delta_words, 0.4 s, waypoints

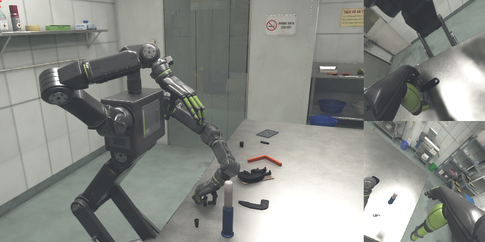R 0 277 919, 0 100 0, 92 0 -39, 96, tips 15 -12 123, 21 106 124, 4 106 125, -13 107 122, -28 104 102. L 83 751 1161, 0 100 0, 99 0 -14, 13, tips 18 -27 106, 18 -67 107, 6 -44 72, -10 -41 63, -22 -40 57. Base. Camera 749, -1 30 95, 100 2 0

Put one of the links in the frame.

R right 0 L right 1 down 3 open 1t500501500i500500500m500501502r500500502l500500502 B500500500
